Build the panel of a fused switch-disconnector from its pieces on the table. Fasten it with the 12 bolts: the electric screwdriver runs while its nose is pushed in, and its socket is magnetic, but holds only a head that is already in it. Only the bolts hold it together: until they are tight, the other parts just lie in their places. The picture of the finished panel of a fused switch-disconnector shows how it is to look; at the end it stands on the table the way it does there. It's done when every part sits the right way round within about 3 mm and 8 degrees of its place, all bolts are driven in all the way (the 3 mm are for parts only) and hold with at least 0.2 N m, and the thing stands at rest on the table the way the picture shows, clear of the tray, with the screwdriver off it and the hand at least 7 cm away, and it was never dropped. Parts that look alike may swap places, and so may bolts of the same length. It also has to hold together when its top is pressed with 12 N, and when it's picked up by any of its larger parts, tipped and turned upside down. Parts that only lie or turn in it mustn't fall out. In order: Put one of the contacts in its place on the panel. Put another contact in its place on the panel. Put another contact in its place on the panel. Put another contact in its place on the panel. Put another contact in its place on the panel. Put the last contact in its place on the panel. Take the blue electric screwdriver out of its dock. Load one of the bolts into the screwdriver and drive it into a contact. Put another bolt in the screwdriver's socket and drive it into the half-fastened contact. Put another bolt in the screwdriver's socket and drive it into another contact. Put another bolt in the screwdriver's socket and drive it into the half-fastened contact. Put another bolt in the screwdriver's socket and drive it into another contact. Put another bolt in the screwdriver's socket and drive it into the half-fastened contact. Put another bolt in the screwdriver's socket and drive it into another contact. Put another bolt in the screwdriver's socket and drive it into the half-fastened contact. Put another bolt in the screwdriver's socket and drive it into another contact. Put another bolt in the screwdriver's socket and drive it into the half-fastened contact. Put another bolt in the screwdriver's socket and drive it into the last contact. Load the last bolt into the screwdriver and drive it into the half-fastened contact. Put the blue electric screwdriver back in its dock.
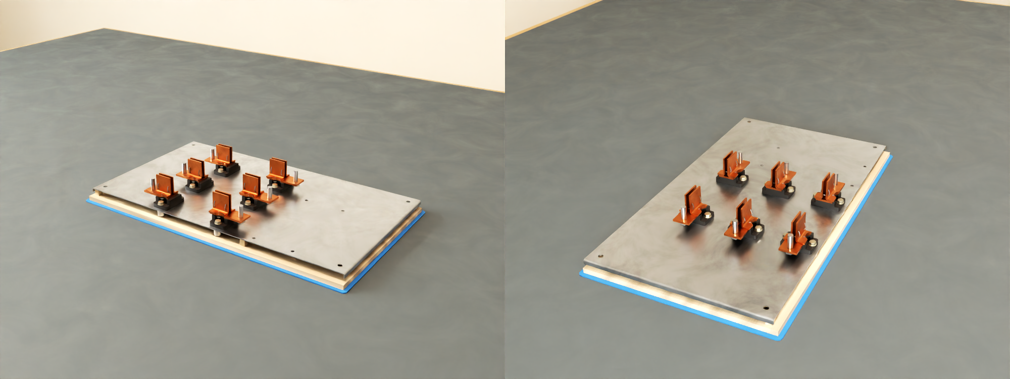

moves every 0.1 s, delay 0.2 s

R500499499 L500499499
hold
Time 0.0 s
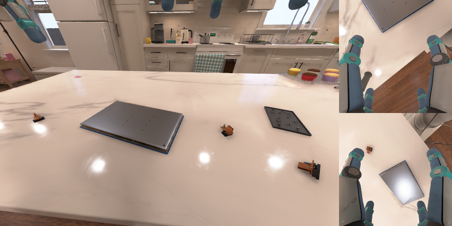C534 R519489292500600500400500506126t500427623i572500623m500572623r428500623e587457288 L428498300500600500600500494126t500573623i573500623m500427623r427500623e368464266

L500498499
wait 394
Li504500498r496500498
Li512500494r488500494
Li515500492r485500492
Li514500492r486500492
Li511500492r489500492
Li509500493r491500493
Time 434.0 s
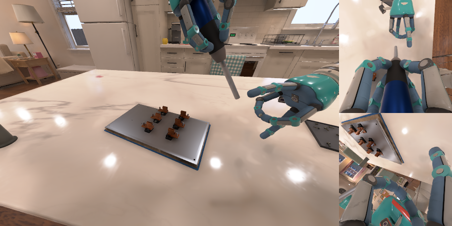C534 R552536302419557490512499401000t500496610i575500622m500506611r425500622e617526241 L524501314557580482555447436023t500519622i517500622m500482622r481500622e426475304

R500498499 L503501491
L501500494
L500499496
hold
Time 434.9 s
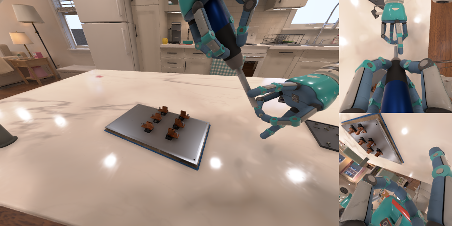C534 R552536302419557490512499401000t500496610i575500622m500506611r425500622e617526241 L527503309558579482555445437023t500519622i517500622m500482622r481500622e426476304

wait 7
Li461499466
Li461499466r539499467
Li461499466r539499467
Li461499466r539499467
Li461499466r539499467
Li461499466
Li461499466
Li461499466
Li461499466
Li461499466r539499466
Li461499466r539499466
Li461499466r539499466
Li461499466r539499466
Li461499466r539499466
Li461499466r539499466
Li461499466r539499466
Li461499466r539499466
Li461499466r539499466
Li461499466r539499466
Li461499466r539499466
Li461499466r539499466
Li461499466r539499466
L501498499i461499466r539499466
L504501498501502500500i461499466r539499466
L506505498503504499500i461499466r539499466
L507506498503504499500i461499466r539499466
L506504499503504499500i461499466r539499467
L505502500503504499500i461499466r539499467
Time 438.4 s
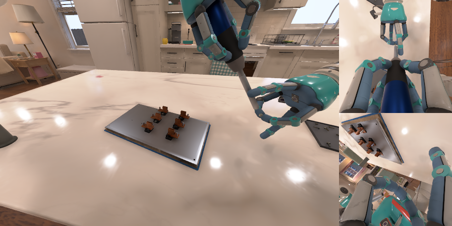C534 R552536302419557490512499401000t500496610i575500622m500506611r425500622e617526241 L529505308558579482553446434023t500519622i517500622m500482622r481500622e428477304

L504502499503504499500i461499466r540499467
L503500498503504499500i461499466r540499466
L502499499503503499500i461499466r540499466
L501499499t500473482i461499466r540499466
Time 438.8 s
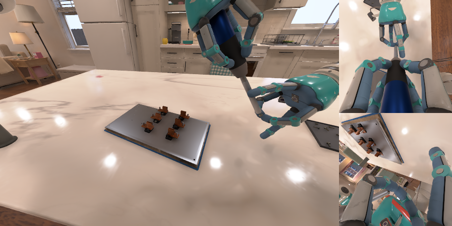C534 R552536302419557490512499401000t500496610i575500622m500506611r425500622e617526241 L531507308558579482548449429023t500519622i517500622m500482622r481500622e430478304

Li461499466r539499466
L500499498i461499466r539499466
Li461499466r540499466
L500498498i461499466r540499466
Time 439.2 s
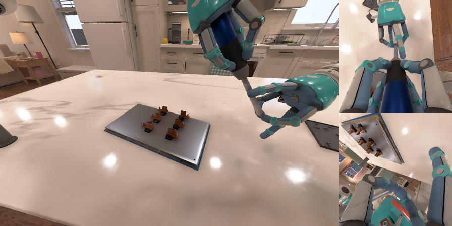C534 R552536302419557490512499401000t500496610i575500622m500506611r425500622e617526241 L531508308559579483546450427023t500519622i517500622m500482622r481500622e430478304

Li461499466r540499466
L500498498i461499466r540499466
L500498497i461499466r540499466
Li461499466r540499466
L500497498i461499466r539499466
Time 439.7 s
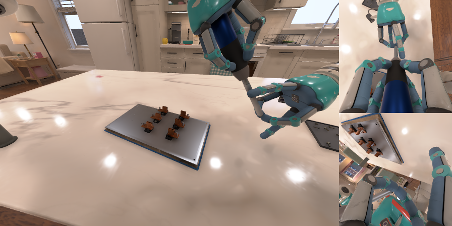C534 R552536302419557490512499401000t500496610i575500622m500506611r425500622e617526241 L531508308559579482546450427023t500519622i518500622m500482622r481500622e430479304

L500498498500501500500i461499466r539499466
L501498498500500500500i461499466r539499466
L500498499497497501500i461499466r539499466
L500498499497496501500i461499466r539499466
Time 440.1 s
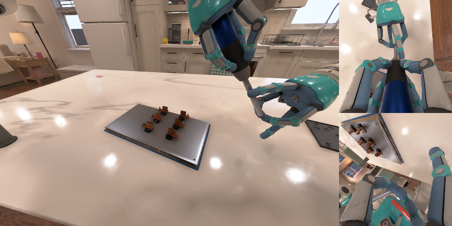C534 R552537302419557490512499401000t500496610i575500622m500506611r425500622e617526241 L532508307559579483546450427023t500519622i518500622m500482622r481500622e430479304

L500499499502503499500i461499466r539499466
L501499499506508498500i461499466r539499466
L501499500500501500500i461499466r539499466
L500499500493491502500i461499466r540499466
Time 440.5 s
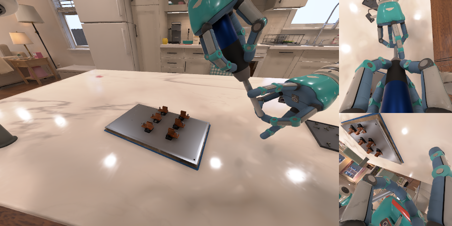C534 R552537302419557490512499401000t500496610i575500622m500506611r425500622e617526241 L532508307559579483544451424023t500519622i517500622m500482622r481500622e431479304

L500499500489486503500i461499466r540499466
L500498499489485503500i461499466r540499466
L500498499489485503500i461499466r540499466
R500497499 L500498499490487503500i461499466r540499466
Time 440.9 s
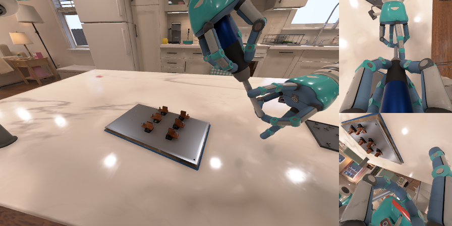C534 R552537302419557490512499401000t500496610i575500622m500506611r425500622e617526241 L532509308559579482558444440023t500519622i518500622m500482622r481500622e431479304

L500498500494492502500i461499466r540499466
Li461499466r539499466
Li461499466r540499466
Li461499466r540499466
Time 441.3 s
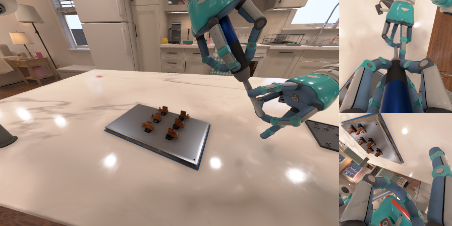C534 R552536302419557490512499401000t500495611i575500622m500506611r425500622e617526241 L532509308559579482566441454023t500519622i518500622m500482622r481500622e431478304

Li461499466r540499466
Li461499466r540499466
Li461499466r540499466
Li461499466r540499466
Li461498466r540498466
Li461498466r540498466
Li461498466r540498466
Li461498466r540498466
Li461498466r540498466
Li461498466r540498466
Li461498466r540498466
Li461498466r540498466
Li461498466r540498466
Li461498466r540498466
R499498499t500502499m500496497 Li461498466r540498466
Rt500499500m500501500 Li461498466r540498466
Rt500498500m500502500 Li461498466r540498466
R500498499t500497500m500503500 Li461498466r540498466
Rt500496500m500504500 Li461498466r540498466
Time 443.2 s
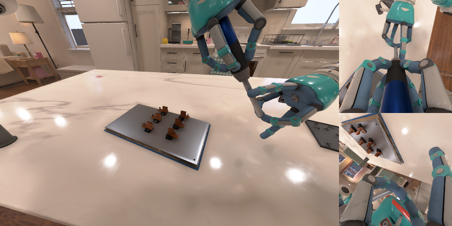C534 R552536302419557490512499401000t500495611i575500622m500507611r425500622e617526241 L532509308558579482566441454023t500519622i518500622m500482622r481500622e431478304

Rt500492500i507500497m500505500r493500497 Li461498466r540498466
Rt500492500i512500494r488500494 Li461498466r540498466
Ri512500493r486500491 Li461498466r540498466
Rt500499501i511500493r489500492 Li461498466r540498466
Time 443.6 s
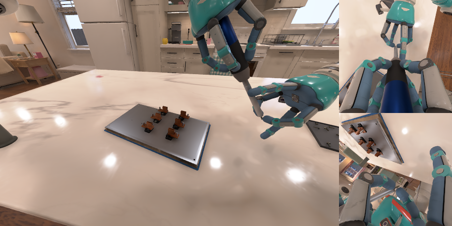C534 R552536302419557490512499401011t500487610i581500619m500512611r418500619e617526241 L532509308558579482566441454023t500519622i518500622m500482622r481500622e431478304

Ri510500493 Li461498466r540498466
Ri508500494 Li461498466r540498466
Rm500501500 Li461498466r540498466
R502497499 Li461498466r540498466
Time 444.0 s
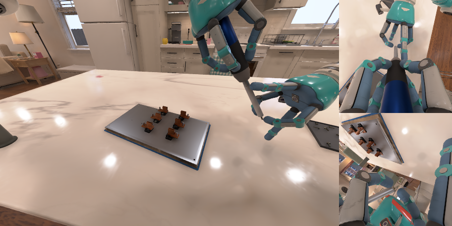C534 R552536302419557490512499401013t500486611i594500611m500513611r411500614e617526241 L532509308558579482566441454023t500519622i518500622m500482622r481500622e431478304

R505494498t500501500i502500498m500500501r493500494 L499497499i461498466r540498466
R512491498i501500499r496500496 L498494500i461498466r540498466
R519487498500500499500m500499500 L495491501i461498466r540498466
R526488499496503497500r497500497 L491487506t500473483i461498466r540498466
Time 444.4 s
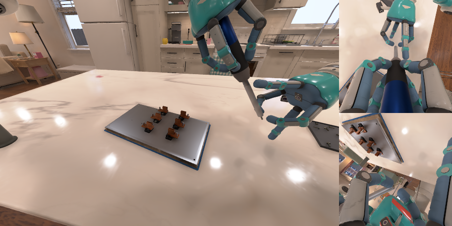C534 R554535302419557490512499401013t500487611i595500609m500514612r408500612e618525240 L532508308558579482566441454023t500519622i518500622m500482622r481500622e430478304

R533491502491507494500i502500498r494500494 L486485512501501501500i461498466r540498466
R538497505486512490500r493500494 L478487516504504504500i461498466r540498466
R540502509481518486500 L470492516508508507500i461498466r540498466
R538505510477523483500r497500497 L464497510511513511500i461498466r540498466
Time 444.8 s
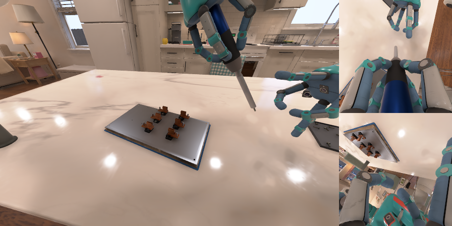C534 R568532303423563491501487401012t500487611i595500610m500513611r407500611e625519240 L525504313556581483566444451023t500519622i518500622m500482622r481500622e427475304

R534505509475528481500 L460503503513516514500i461498466r540498466
R533505508474532480500 L457506499514519516500i461498466r540498466
R533505509475536479500 L453507498514521518500i461498466r540498466
R532505509477538479500 L452507498513521519500i461498466r540498466
